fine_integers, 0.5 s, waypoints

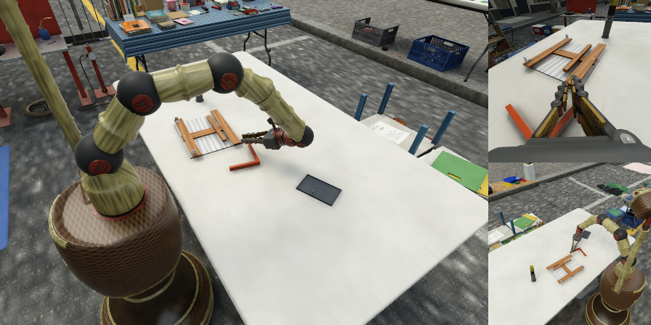R 583 95 60, -40 81 -43, 89 45 0, 6. Base. Camera 79 -734 814, 38 63 -68, 86 -52 -1
58314,9539,5975,-10961,-17752,-6929,592,0,0,0

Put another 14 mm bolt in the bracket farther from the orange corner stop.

56483,17051,7458,-5580,-21994,-2649,0,0,-1,1
